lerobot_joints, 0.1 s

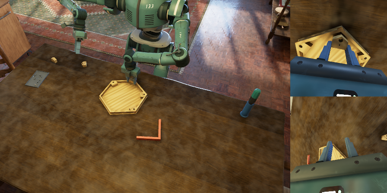R joints 107 74 -101 133 70 -76 -73, 429 -275 264, 50 0 -87, -61 -71 -35, 37. L joints 76 22 -103 108 -109 78 -95, 353 34 57, 0 0 -100, 8 100 0, 39. Torso joints 397. Base. Camera 1258 502 1111, -59 -24 -77, -38 92 0
{"right_j1.pos": 106.6, "right_j2.pos": 73.6, "right_j3.pos": -100.9, "right_j4.pos": 132.9, "right_j5.pos": 70.5, "right_j6.pos": -75.6, "right_j7.pos": -73.0, "right_grip.pos": 33, "left_j1.pos": 75.6, "left_j2.pos": 21.8, "left_j3.pos": -102.5, "left_j4.pos": 108.5, "left_j5.pos": -108.7, "left_j6.pos": 77.8, "left_j7.pos": -94.5, "left_grip.pos": 36, "t1.pos": 397.2, "forward.pos": 0.0, "left.pos": 0.0, "turn_left.pos": 0.0}

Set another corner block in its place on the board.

{"right_j1.pos": 106.6, "right_j2.pos": 73.6, "right_j3.pos": -100.9, "right_j4.pos": 132.9, "right_j5.pos": 70.5, "right_j6.pos": -75.6, "right_j7.pos": -73.0, "right_grip.pos": 33, "left_j1.pos": 75.4, "left_j2.pos": 21.7, "left_j3.pos": -102.7, "left_j4.pos": 108.3, "left_j5.pos": -108.9, "left_j6.pos": 77.6, "left_j7.pos": -94.6, "left_grip.pos": 0, "t1.pos": 397.2, "forward.pos": 0.0, "left.pos": 0.0, "turn_left.pos": 0.0}
